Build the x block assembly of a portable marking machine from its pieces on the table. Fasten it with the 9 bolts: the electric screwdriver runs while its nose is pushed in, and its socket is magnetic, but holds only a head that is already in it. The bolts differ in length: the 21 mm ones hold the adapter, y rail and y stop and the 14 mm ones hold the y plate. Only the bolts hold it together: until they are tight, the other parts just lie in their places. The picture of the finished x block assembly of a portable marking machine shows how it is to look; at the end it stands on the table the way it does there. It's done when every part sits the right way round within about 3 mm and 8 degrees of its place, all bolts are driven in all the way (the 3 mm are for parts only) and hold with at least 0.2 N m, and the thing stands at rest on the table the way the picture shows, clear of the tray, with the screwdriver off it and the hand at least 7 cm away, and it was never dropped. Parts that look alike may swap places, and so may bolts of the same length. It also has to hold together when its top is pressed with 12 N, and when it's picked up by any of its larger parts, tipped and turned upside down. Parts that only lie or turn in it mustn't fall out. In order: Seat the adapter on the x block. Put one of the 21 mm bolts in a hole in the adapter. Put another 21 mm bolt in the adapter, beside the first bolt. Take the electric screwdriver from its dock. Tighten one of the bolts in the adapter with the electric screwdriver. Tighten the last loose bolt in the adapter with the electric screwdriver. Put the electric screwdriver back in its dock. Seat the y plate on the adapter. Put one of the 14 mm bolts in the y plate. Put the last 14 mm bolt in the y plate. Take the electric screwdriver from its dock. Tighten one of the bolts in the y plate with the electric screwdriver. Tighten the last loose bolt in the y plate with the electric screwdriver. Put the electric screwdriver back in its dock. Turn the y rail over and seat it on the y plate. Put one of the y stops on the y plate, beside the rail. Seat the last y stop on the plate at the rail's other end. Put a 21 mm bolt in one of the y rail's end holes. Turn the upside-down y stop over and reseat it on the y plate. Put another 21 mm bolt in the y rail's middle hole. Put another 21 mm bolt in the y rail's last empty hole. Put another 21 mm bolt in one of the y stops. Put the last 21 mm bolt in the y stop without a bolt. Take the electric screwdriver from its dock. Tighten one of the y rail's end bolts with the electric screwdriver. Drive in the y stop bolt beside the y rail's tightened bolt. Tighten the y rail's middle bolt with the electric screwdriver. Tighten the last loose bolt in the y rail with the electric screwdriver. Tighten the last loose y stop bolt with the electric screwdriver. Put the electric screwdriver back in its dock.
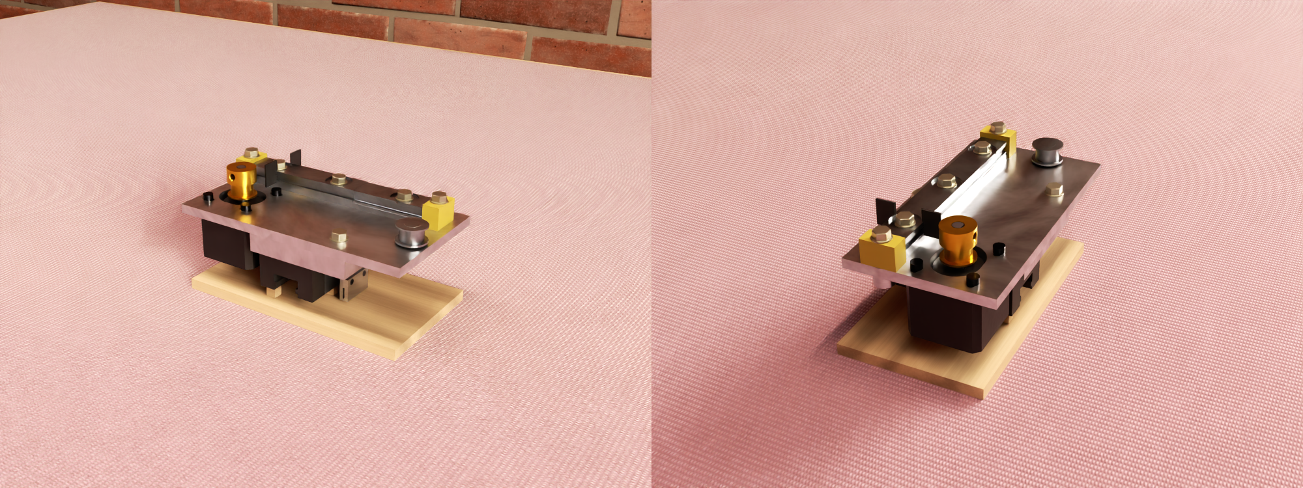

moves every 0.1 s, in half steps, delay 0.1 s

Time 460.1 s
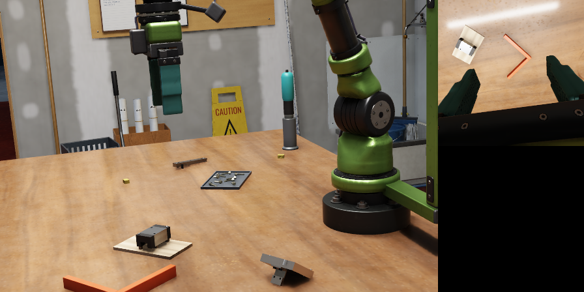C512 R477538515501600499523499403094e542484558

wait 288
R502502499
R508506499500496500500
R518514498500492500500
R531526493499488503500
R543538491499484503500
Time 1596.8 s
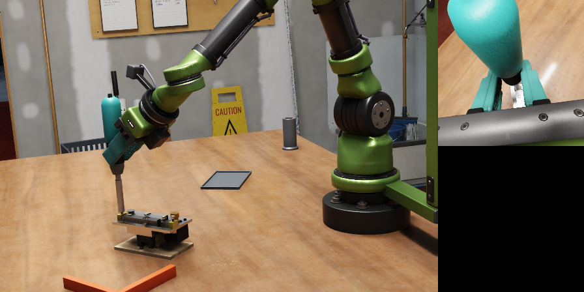C512 R447566560437565543557500582030e542483558

hold
hold
hold
hold
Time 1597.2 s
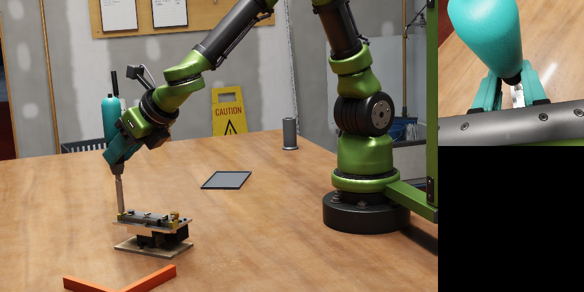C512 R447566560437565543557500582030e542483558

hold
hold
hold
hold
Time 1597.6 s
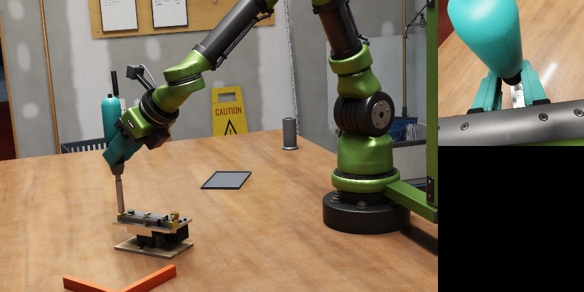C512 R447566560437565543557500582030e542483558

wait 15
R503506501
R503508501
R503510501
R503510501
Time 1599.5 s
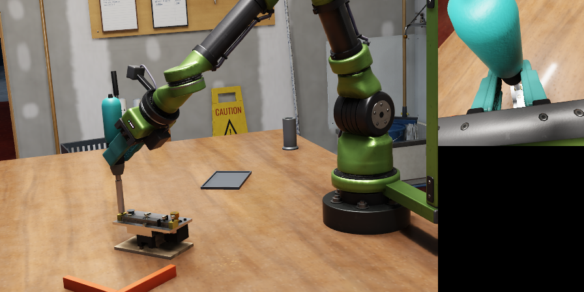C512 R447567560437564543557500582030e542483558

R503510501
R503510501
R503510501
R503512501
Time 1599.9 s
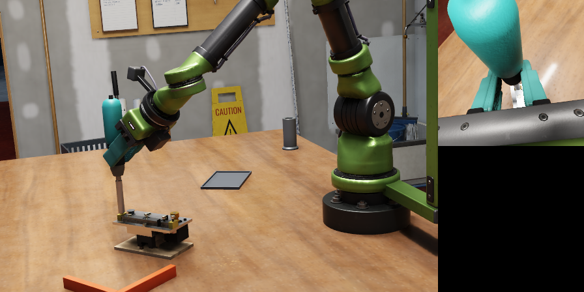C512 R447567560437564543557500582030e542484558

hold
hold
R501512502
hold
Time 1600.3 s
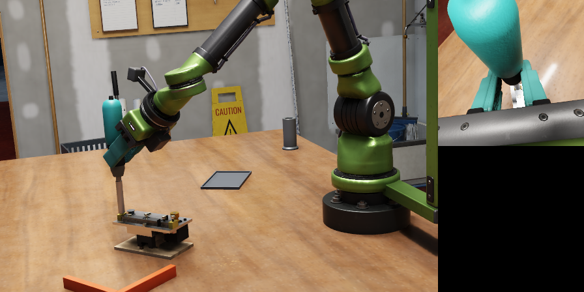C512 R447567560437564543557500582030e542484558

hold
R503512501
hold
hold
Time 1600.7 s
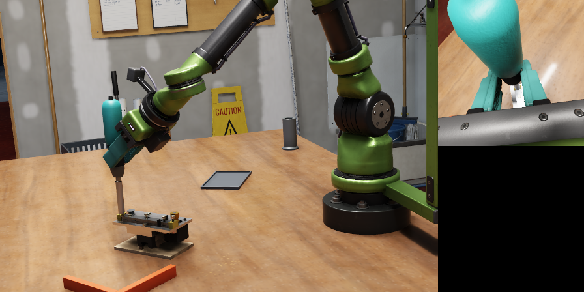C512 R447567560437564543557500582030e542484558

hold
hold
R503512503
hold
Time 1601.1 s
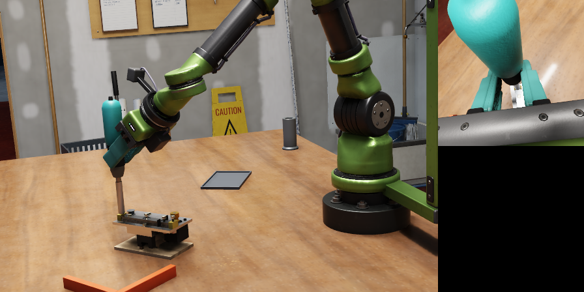C512 R447568560437564543556500583030e542484558

hold
hold
hold
hold
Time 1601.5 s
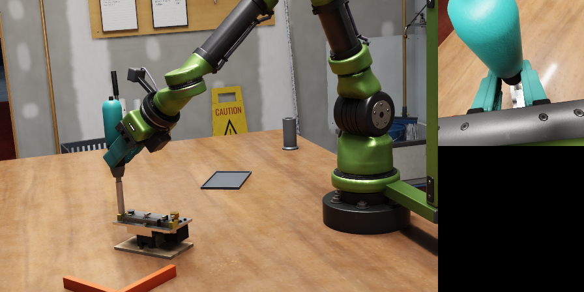C512 R447568560437564543557500582030e542484558

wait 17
Re489502506
hold
hold
hold
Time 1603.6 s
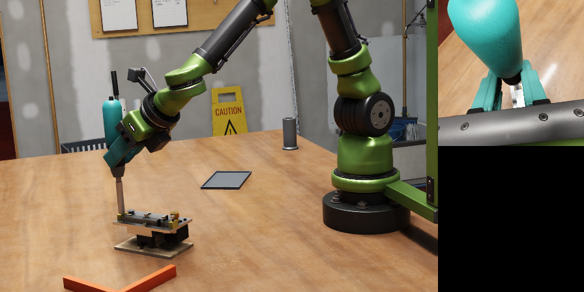C512 R447568560437564543557500582030e541484559

hold
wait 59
R499502503
R494478502
R494466502
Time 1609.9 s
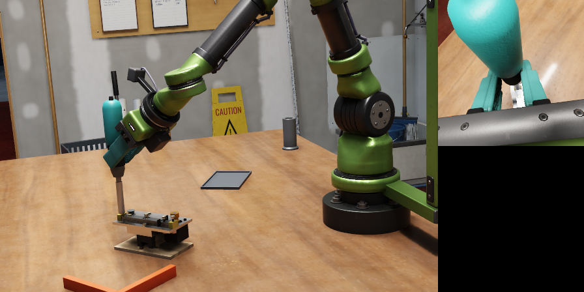C512 R447567560437564543557500582030e541484559

R497472499
R506486494
R515494488
R526496484
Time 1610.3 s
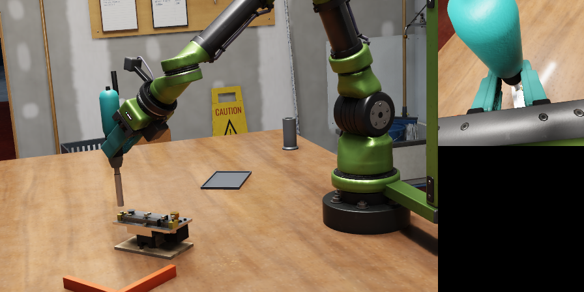C512 R447563560438565543557500582030e543483560

R537500478
R539502473
R537506474
R530506478
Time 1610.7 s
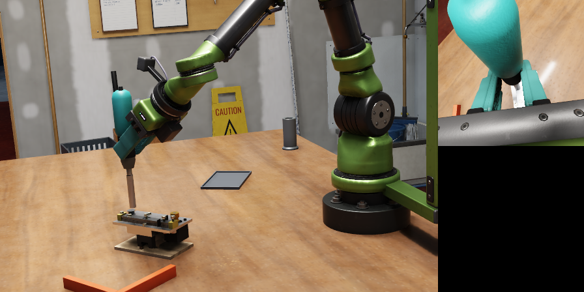C512 R454563555438565543557500582030e547482561

R522504486
R514500491
hold
hold
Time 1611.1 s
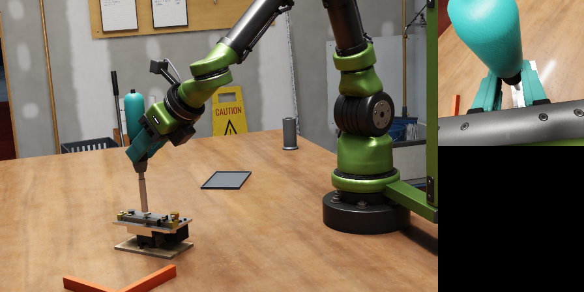C512 R459564552438565543557500582030e549481561

hold
hold
hold
hold
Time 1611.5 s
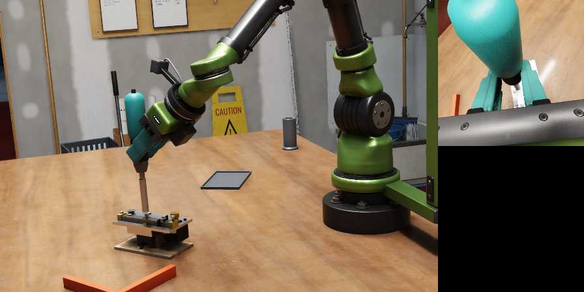C512 R459564552438565543557500582030e549481561

hold
hold
hold
hold
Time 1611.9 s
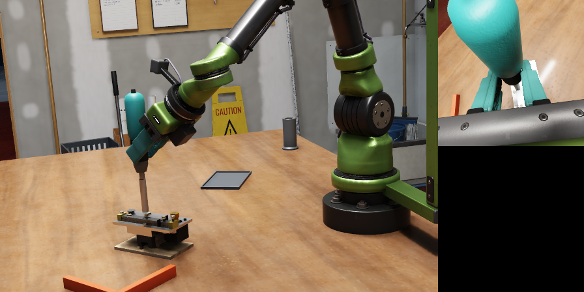C512 R459564552438565543557500582030e549481561

hold
hold
hold
hold
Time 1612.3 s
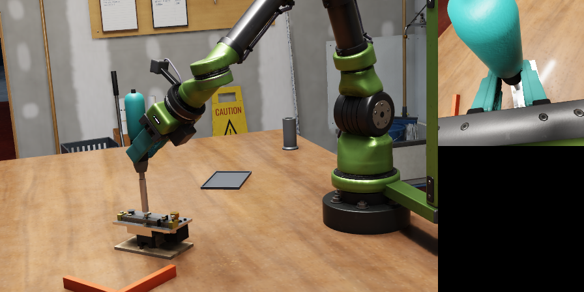C512 R459564552438565543557500582030e549481561

hold
hold
hold
hold
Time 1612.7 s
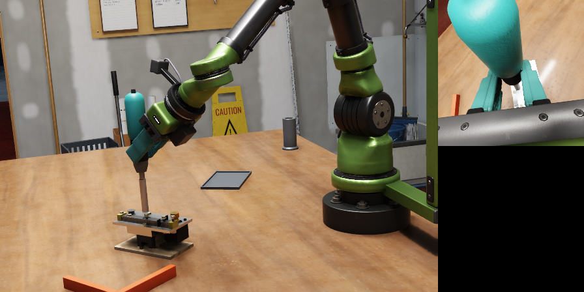C512 R459564552438565543557500582030e549481561

hold
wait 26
R502502499
R502504499
R502506499
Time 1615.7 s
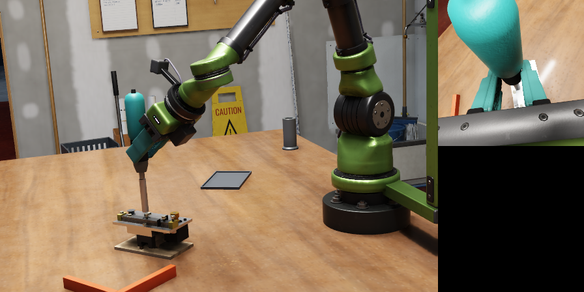C512 R459564552438565543557500582030e549481561

R502508499
R502508499
R502508499
R503510501
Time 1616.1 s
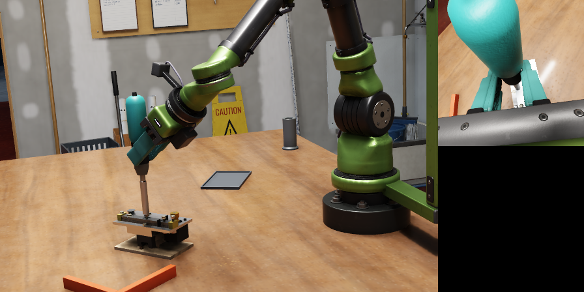C512 R460565552438565544557500582030e548481560

R503510501
hold
R504510501
R504512501
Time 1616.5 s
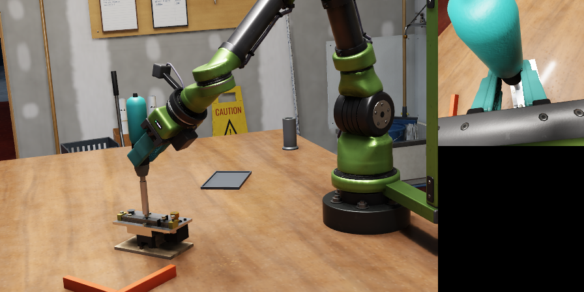C512 R460566552437564544557500582030e548481560

hold
R502510499
R502512499
hold
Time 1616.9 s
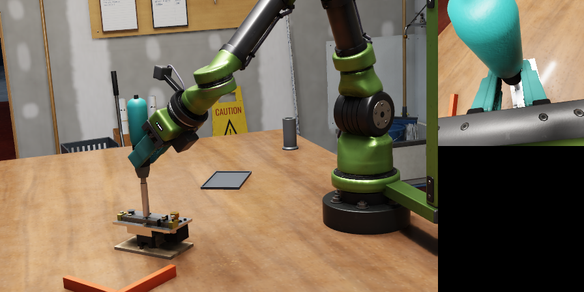C512 R460567552437564544557500582030e548482560

R503512501
hold
R503512501
hold
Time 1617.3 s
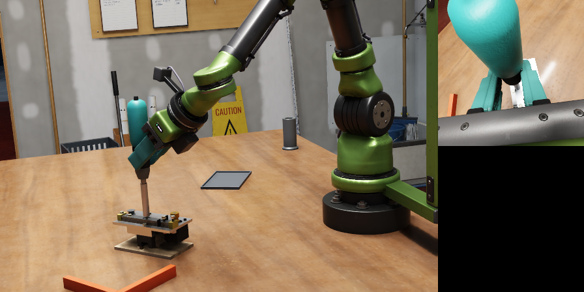C512 R460567552437564544557500582030e547482559

R503514501
hold
hold
hold
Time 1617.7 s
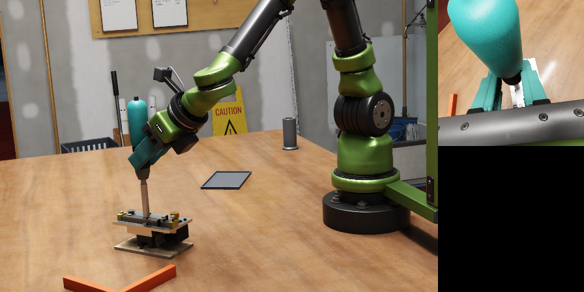C512 R460567552437564544557500582030e547482559

hold
R503514501
hold
hold
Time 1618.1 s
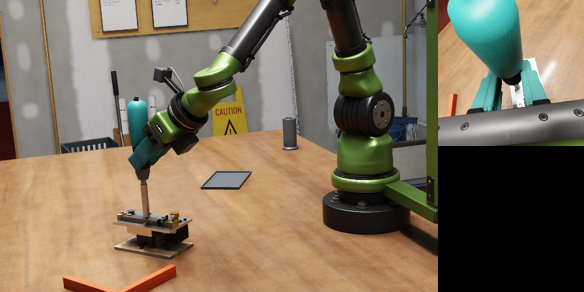C512 R460567552437564544557500582030e547482559

hold
R503514501
hold
hold
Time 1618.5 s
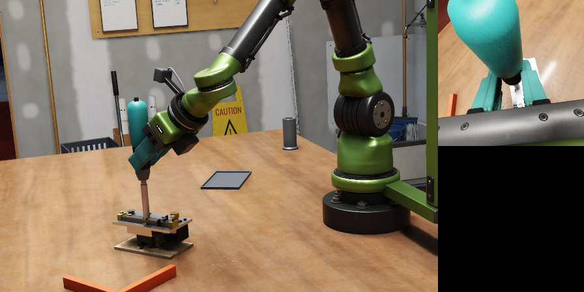C512 R460568552437564544557500582030e547482559

R503514501
hold
hold
hold
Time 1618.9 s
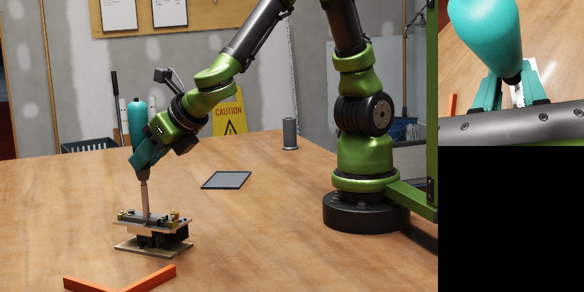C512 R460568552437564544557500582030e547482559

R503514501
hold
hold
hold
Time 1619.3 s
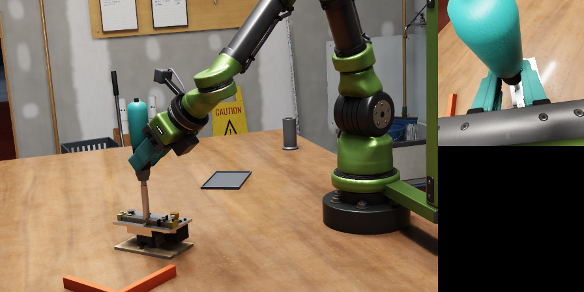C512 R460568552437564544557500582030e547482559

R503514501
hold
hold
R503514501
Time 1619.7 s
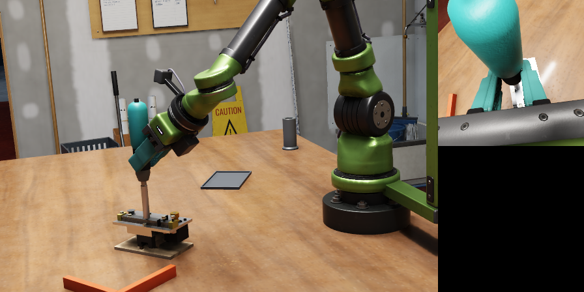C512 R460568552437564544557500582030e547482559

hold
hold
R503514501
hold
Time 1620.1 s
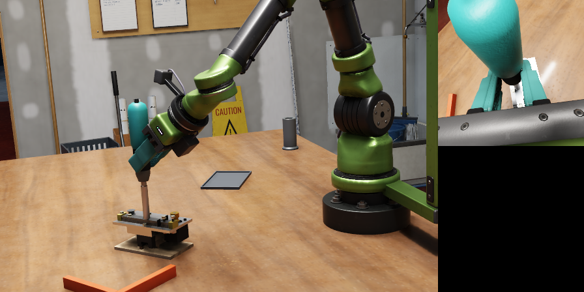C512 R460568552437564544557500582030e547482559

hold
R503514501
hold
R503514501
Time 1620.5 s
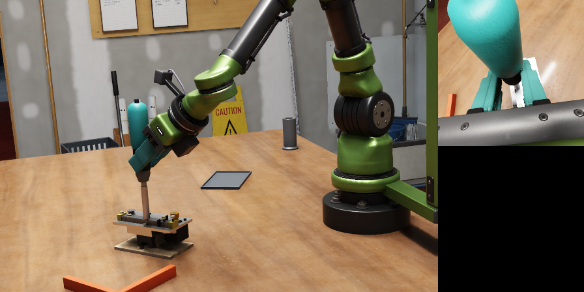C512 R460568552437564544556500583030e547482559

hold
hold
hold
hold
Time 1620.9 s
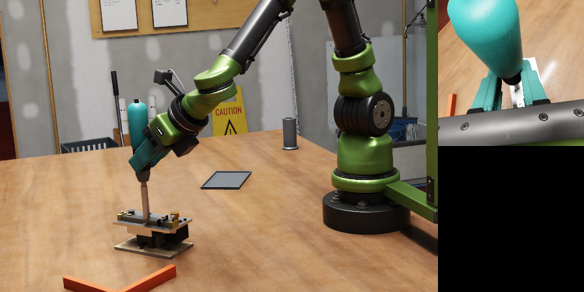C512 R460568552437564544557500582030e547482559

hold
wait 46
R501512502
R498492501
R495468498
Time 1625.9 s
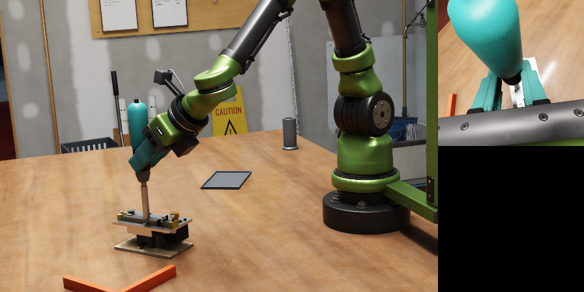C512 R460568552437564544557500582030e547482559

R497468497
R503480497
R514494493
R525496487
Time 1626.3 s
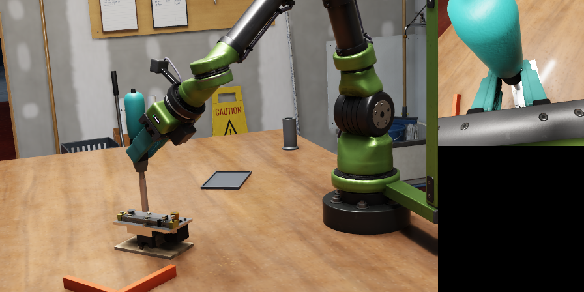C512 R460564551438565543557500582030e549481561

R530498483
R530502483
R524502485
R517500488
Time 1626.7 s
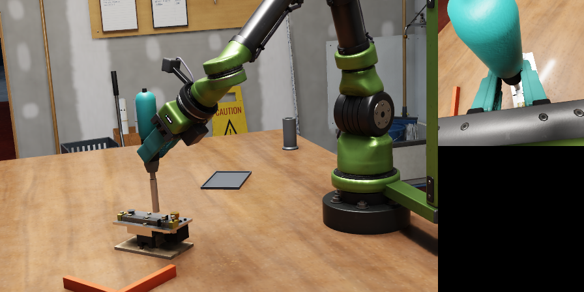C512 R465564548438565543557500582030e551480561

R511500494
hold
hold
hold
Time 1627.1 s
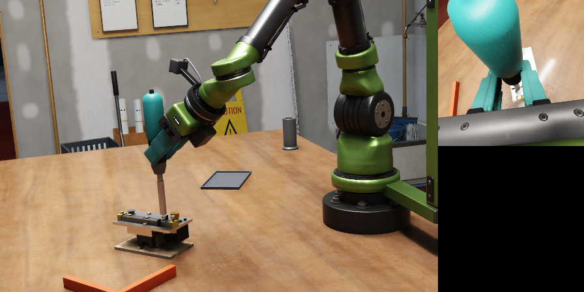C512 R468564547438565543557500582030e552480561

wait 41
R501502497
R501506497
R501508497
R502508499
R502508499
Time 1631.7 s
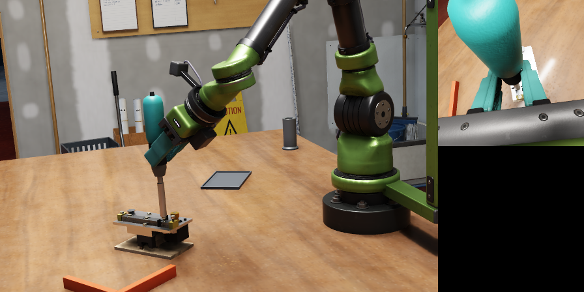C512 R468565546438565544557500582030e551480561

R502510499
hold
R503508501
R503510501
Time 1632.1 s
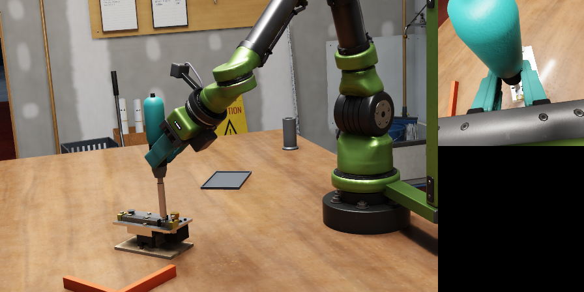C512 R468566546437564544557499582030e551481560

hold
R502510499
R502510499
R503512501
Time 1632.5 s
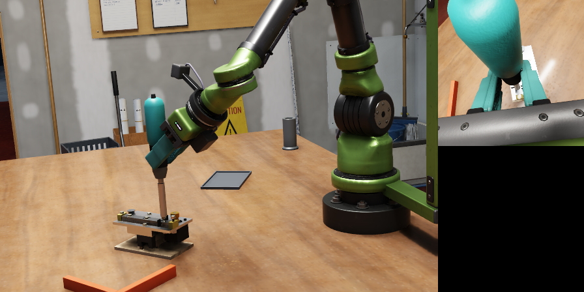C512 R468566546437564544557500582030e551481560

R502510499
R502512499
hold
R501510502
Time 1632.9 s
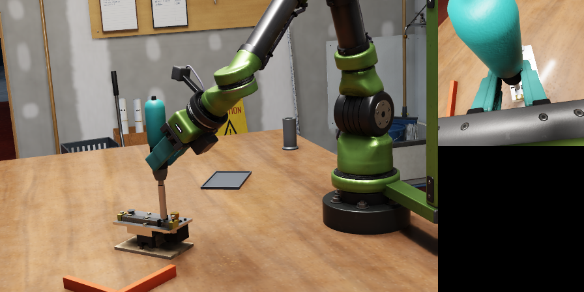C512 R468567546437564544557499582030e551481560

R501512502
hold
R503512501
hold
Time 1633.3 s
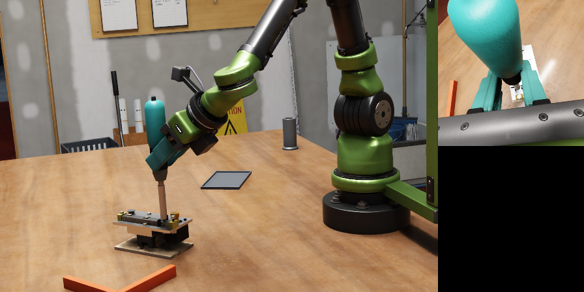C512 R468567546437564544557499582030e551481560

R501514502
hold
hold
hold
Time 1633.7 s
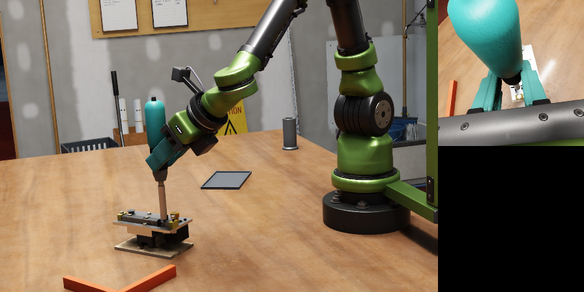C512 R468567546437564544557499582030e550481560

hold
hold
hold
hold
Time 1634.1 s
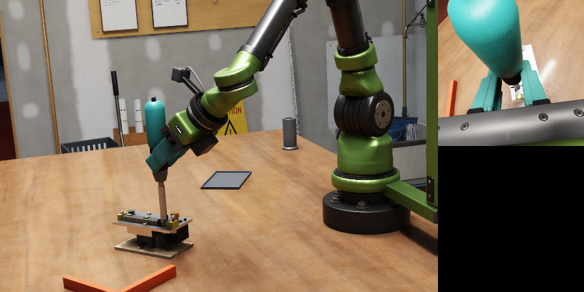C512 R468567546437564544557499582030e550481560

R503514501
hold
hold
hold
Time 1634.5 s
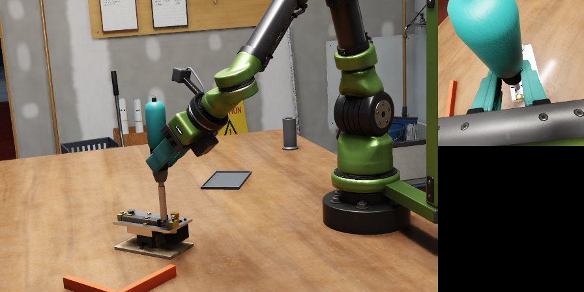C512 R468567546437564544557500582030e550481559

hold
hold
hold
R501514502
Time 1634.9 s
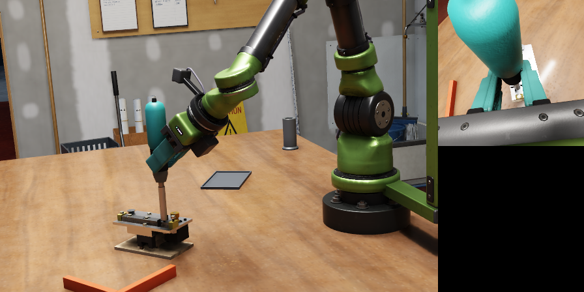C512 R468568546437564544557500582030e550481559

hold
hold
hold
hold
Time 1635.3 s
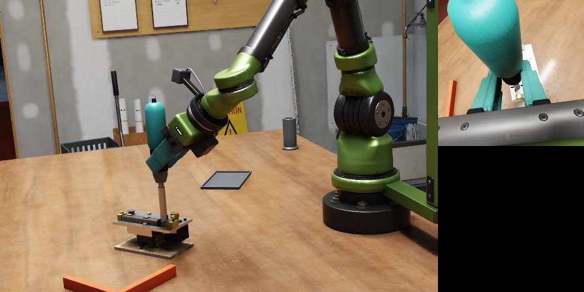C512 R468568546437564544557499582030e550481559

hold
hold
hold
R503514501
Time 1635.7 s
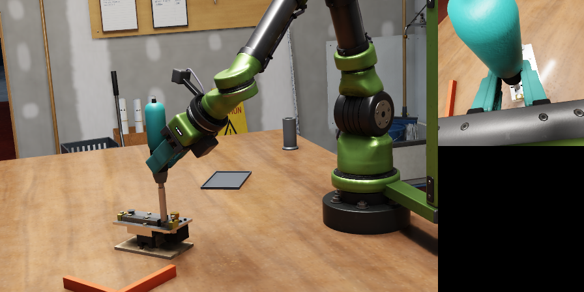C512 R468568546437564544557499582030e550481559

hold
hold
R501512502
hold
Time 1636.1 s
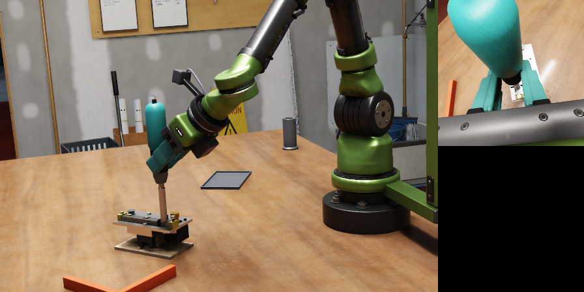C512 R468568546437564544557499582030e550481559

R501512502
R503514501
hold
hold
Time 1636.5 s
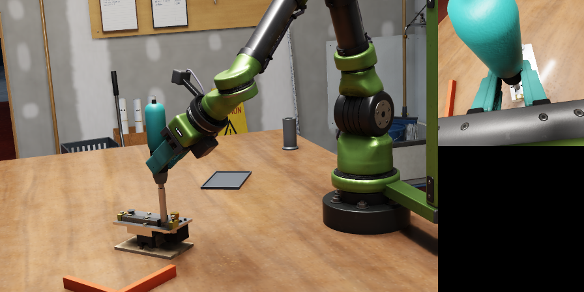C512 R468568546437564544557499582030e550481559

R501512502
hold
hold
Re489502504
